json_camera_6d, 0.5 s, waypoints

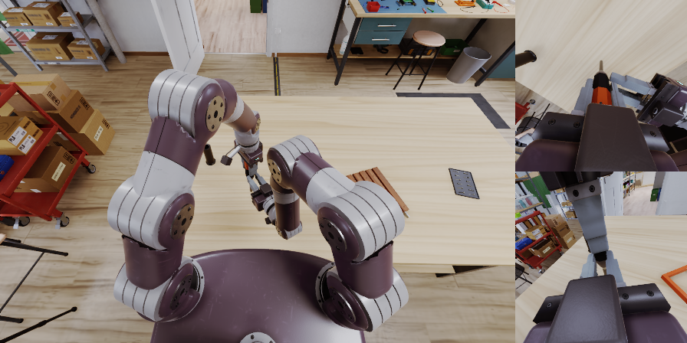R -15 25 785, -47 -60 64, 87 -40 27, 21. L -28 -12 771, 1 55 84, 57 68 -46, 31. Base. Camera 1637, 0 -55 -83
{"right": {"position": [-0.015, 0.025, 0.785], "rotation": [-0.094, -0.691, -0.717, 0.875, -0.401, 0.271], "gripper": 0.021}, "left": {"position": [-0.028, -0.012, 0.771], "rotation": [0.819, -0.486, 0.306, 0.574, 0.679, -0.457], "gripper": 0.031}, "base": [0.000, 0.000, 0.000]}

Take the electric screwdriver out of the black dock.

{"right": {"position": [0.079, 0.022, 0.791], "rotation": [-0.144, -0.889, -0.434, 0.959, -0.234, 0.161], "gripper": 0.013}, "left": {"position": [-0.030, -0.012, 0.766], "rotation": [0.821, -0.477, 0.314, 0.571, 0.682, -0.457], "gripper": 0.000}, "base": [0.000, 0.000, 0.000]}
